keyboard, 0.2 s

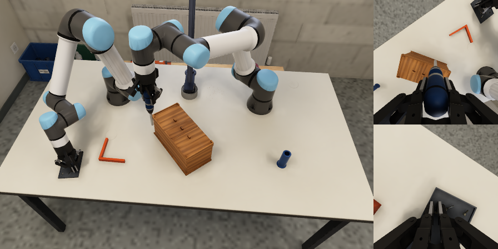R -541 1167 669, 17 94 -30, -86 0 -51, 8. L -147 782 761, -1 100 0, -82 -1 57, 34. Camera 1197, 0 78 63, 100 0 0

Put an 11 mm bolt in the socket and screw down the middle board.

R> a1 x6 L> x10
